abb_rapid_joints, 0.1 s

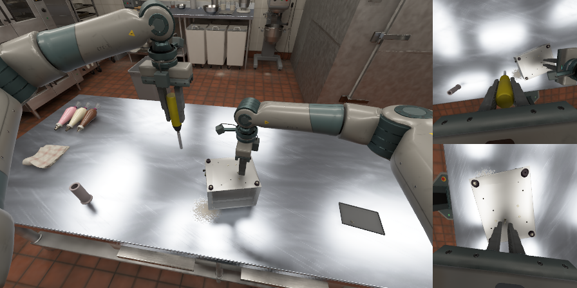R joints 85 16 -97 93 -95 83 -8, 597 -16 177, 0 -3 -100, 100 -8 0, 16. L joints 99 41 -83 102 -81 101 63, 598 217 396, 1 0 -100, 0 -100 0, 32. Torso joints 773. Camera 139 14 742, 71 11 -69, 15 -99 0
T_ROB_R: MoveAbsJ [85.4,16.1,-97.3,93.0,-95.3,83.1,-7.7], vmax, fine, tool0;
T_ROB_R: g_MoveTo 16.4;
T_ROB_L: MoveAbsJ [98.9,40.7,-82.6,102.1,-80.8,101.0,62.5], vmax, fine, tool0;
T_ROB_L: g_MoveTo 32.0;
Set_torso [772.7];

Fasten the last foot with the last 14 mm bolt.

T_ROB_R: MoveAbsJ [85.3,16.1,-97.4,93.0,-95.4,83.1,-8.0], vmax, fine, tool0;
T_ROB_R: g_MoveTo 12.4;
T_ROB_L: MoveAbsJ [99.0,40.7,-82.6,102.1,-80.8,101.1,62.6], vmax, fine, tool0;
T_ROB_L: g_MoveTo 22.5;
